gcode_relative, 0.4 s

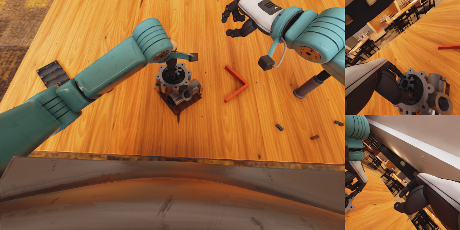R 529 -129 282, 47 33 -82, 67 47 57, 9, tips 15 30 124, 15 63 125, 6 44 74. L 492 17 137, -7 -13 -99, -100 -2 8, 26, tips 15 -19 124, 16 -76 126, 6 -45 63. Base. Head 3 66. Camera 123 3 592, 40 2 -92, 4 -100 0

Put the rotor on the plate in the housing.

T2 G91 G1 X-0.8 Y-0.7 Z-2.8 A1.4 B-2.9 C-0.1 S11.4
